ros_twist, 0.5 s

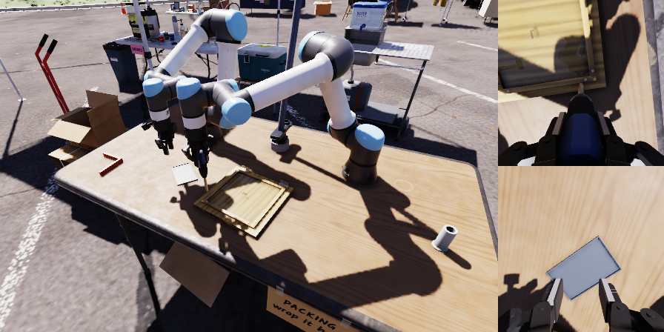R 433 -359 151, 0 -1 -100, -96 -28 0, 41. L 506 -115 207, 0 1 -100, 97 -26 -1, 33. Camera 1122 430 773, -70 -39 -60, -47 88 -3

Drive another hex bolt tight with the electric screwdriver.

right_twist: {linear: {x: 0.000, y: 0.000, z: 0.000}, angular: {x: 0.00, y: 0.00, z: 0.00}}
right_gripper: {position: 0.041}
left_twist: {linear: {x: 0.019, y: -0.002, z: -0.017}, angular: {x: 0.00, y: 0.00, z: 0.00}}
left_gripper: {position: 0.000}
